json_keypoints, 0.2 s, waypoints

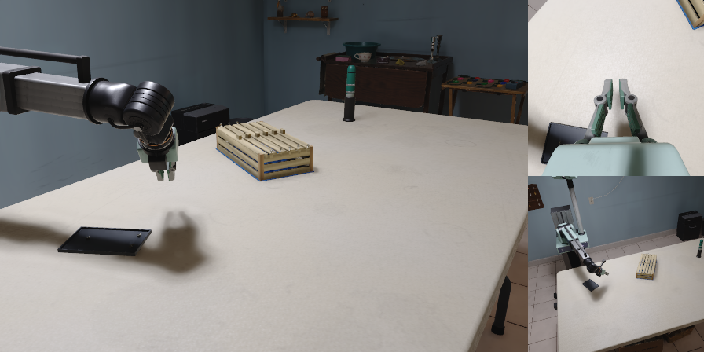R 669 305 92, -42 51 -75, 77 63 0, 10. Base. Camera 1403 -390 449, -53 77 -35, 82 57 -1
{"arm": {"points": [718.4, 243.8, 182.0, 656.9, 295.3, 91.6, 680.2, 314.3, 91.5]}, "base": [0.0, 0.0, 0.000]}

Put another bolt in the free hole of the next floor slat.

{"arm": {"points": [744.6, 177.2, 162.5, 678.1, 239.6, 83.1, 702.2, 257.9, 83.1]}, "base": [0.0, 0.3, 0.000]}
